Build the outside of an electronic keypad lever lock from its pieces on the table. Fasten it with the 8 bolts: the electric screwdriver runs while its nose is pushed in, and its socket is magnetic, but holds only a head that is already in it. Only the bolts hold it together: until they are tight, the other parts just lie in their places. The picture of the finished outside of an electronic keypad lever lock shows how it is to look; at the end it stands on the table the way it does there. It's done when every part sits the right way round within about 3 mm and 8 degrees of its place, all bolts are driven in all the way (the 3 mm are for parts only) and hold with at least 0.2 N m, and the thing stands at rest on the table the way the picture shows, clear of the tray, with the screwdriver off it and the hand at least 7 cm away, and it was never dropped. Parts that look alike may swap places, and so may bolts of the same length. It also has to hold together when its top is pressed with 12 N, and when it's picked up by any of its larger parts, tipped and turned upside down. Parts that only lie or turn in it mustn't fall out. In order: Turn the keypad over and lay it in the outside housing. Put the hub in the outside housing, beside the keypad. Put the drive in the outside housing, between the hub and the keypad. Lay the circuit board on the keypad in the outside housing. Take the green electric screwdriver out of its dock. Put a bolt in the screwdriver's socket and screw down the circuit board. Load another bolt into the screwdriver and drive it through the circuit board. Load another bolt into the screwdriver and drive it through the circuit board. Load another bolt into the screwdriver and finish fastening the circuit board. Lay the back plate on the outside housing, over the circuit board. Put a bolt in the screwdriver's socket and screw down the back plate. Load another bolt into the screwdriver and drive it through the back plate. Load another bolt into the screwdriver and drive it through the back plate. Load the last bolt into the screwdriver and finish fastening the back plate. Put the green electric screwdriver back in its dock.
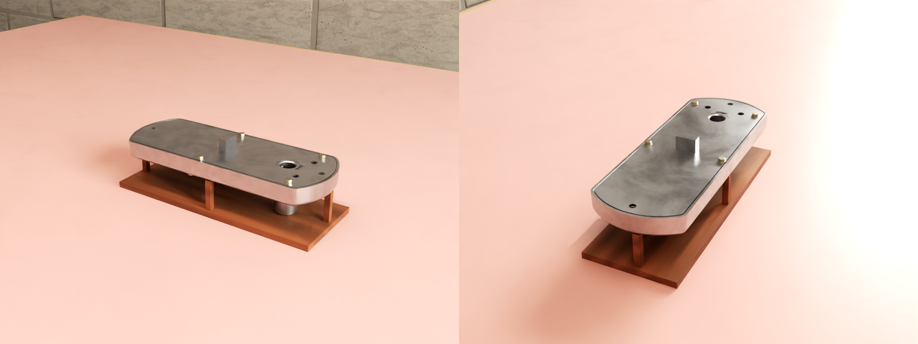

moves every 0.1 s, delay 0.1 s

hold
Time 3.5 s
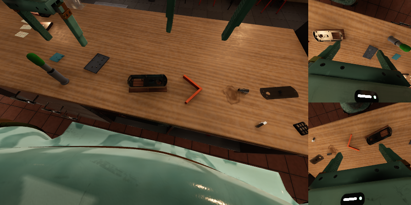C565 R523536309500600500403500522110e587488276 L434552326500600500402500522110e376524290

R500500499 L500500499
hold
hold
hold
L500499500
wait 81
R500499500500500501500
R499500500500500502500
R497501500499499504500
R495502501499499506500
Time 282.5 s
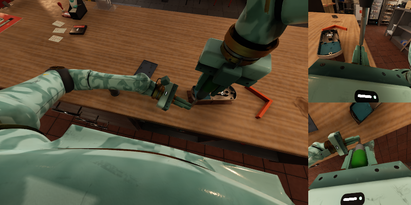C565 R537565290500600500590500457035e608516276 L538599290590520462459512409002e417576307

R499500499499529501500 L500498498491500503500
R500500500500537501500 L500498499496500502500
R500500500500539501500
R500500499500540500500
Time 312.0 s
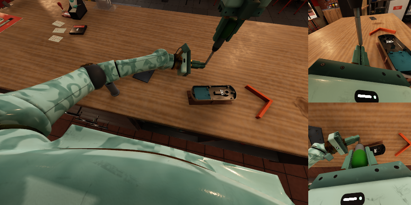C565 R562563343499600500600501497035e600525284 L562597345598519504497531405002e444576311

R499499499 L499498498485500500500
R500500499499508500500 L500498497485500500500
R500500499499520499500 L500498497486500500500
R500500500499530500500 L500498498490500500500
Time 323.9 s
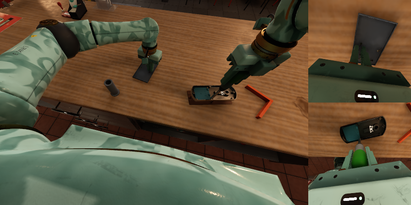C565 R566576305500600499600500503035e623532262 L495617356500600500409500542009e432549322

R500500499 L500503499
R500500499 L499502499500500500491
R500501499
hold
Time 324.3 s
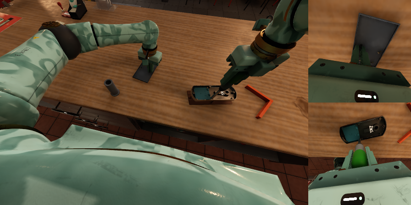C565 R566576305500600499600500503035e623533262 L495619356500600500409500542000e432550322

hold
R499500500
hold
hold
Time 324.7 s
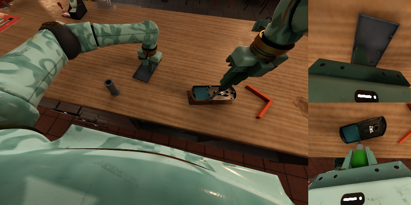C565 R566577305500600499600500503035e623533262 L495619356500600500409500542000e432550322

R500498499
hold
hold
hold
L500500500
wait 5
L500500500500500500514
L500500500500500500510
L500499499
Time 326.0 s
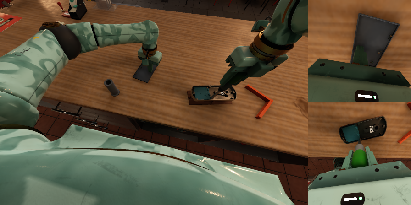C565 R566577305500600499600500503035e623533262 L495619356500600500409500542007e433550322

L500498499
L500496500
L499493500
L499492499
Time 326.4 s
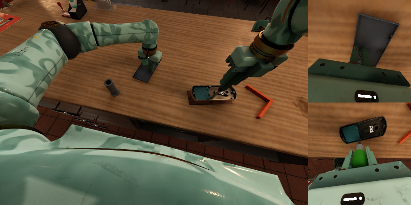C565 R566577305500600499600500503035e623533262 L495618356500600500409500542010e432550322

L500493499
L500494500
L500496500
hold
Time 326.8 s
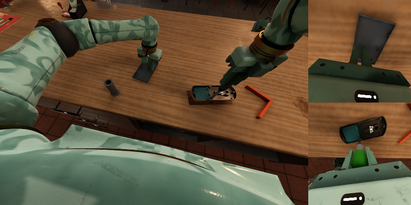C565 R566577305500600499600500503035e623533262 L495615356500600500409500542010e432548322

hold
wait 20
R500500499
hold
R501499499
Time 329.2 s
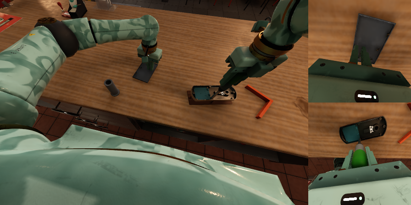C565 R566578305500600499600500503035e623533262 L495615356500600500409500542010e432548322

R502499500
R500499500
R498499499
R497500499
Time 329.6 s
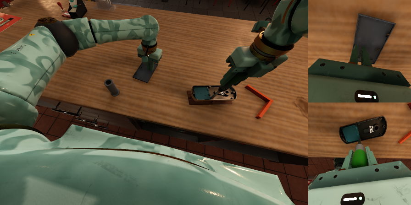C565 R567578305500600499600500503035e624534262 L495615356500600500409500542010e432548322

R497500499
R499499500
R501499501500500501500
hold
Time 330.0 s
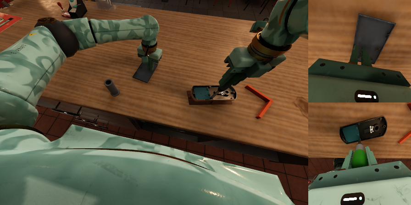C565 R566578305501600499600499503035e623533263 L495615356500600500409500542010e432548322

R500499499
R500499497
R500499497
R500500498
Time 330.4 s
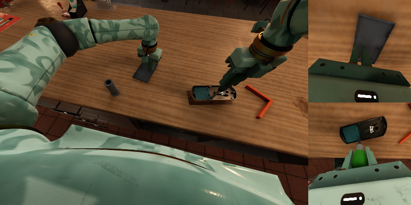C565 R566578305500600500600500503035e624534262 L495615356500600500409500542010e432548322

R500500500
hold
hold
hold
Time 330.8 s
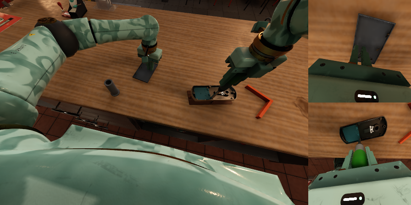C565 R566578305500600500600500503035e624534262 L495615356500600500409500542010e432548322

hold
Re500495499
hold
R500501499
hold
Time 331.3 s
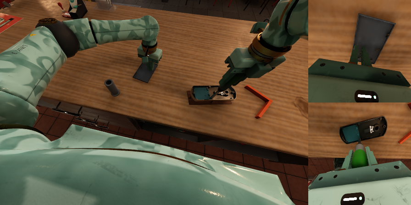C565 R566578305500600500600500503035e624533262 L495616356500600500409500542010e432548322

R500501500
hold
R500501499
hold
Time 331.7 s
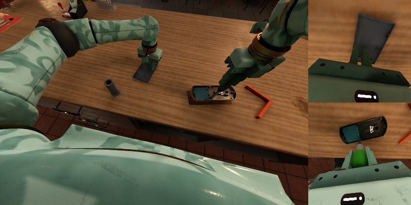C565 R566578305500600500600500503035e624533262 L495616356500600500409500542010e432548322

hold
R500502499 L500498500
L500495500500501500500
L501493498500506499500
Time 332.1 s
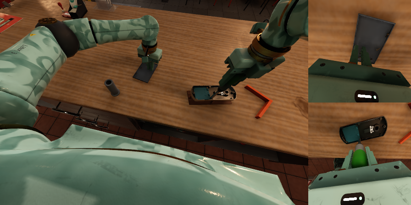C565 R567579305500600500600500503035e624533262 L495615356500600500409500542010e432548322

R500502500 L501492497500511499500
L501492496499519500500
L502493494499526500500
R500502499 L503494492499530500500
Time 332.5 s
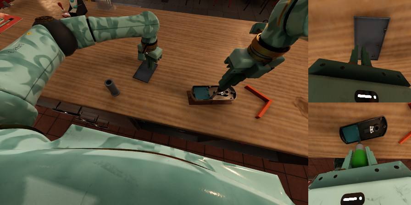C565 R567579305500600500600500503035e624533262 L496612355500600499421501562010e431547322

L502495492498532500500
L503495492498532500500
L503495492499533500500
L502495492499533500500
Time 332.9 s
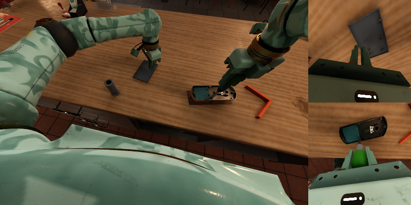C565 R566579305500600500600500503035e624533262 L497610351500600497460503592010e431548322

R500502499 L502495493498533500500
L502496493498532500500
L503495493498532499500
L503495493499532499500
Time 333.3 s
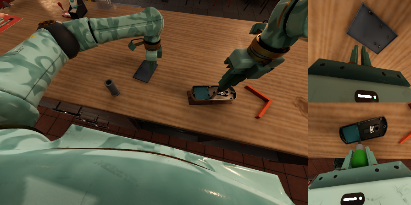C565 R566579305500600500600500503035e624533262 L497608348498600495510505599010e432549322

R500503499 L502495493499533500500
L501496494499533500500
R500502500 L501497496499533500500
L500499500499532500500
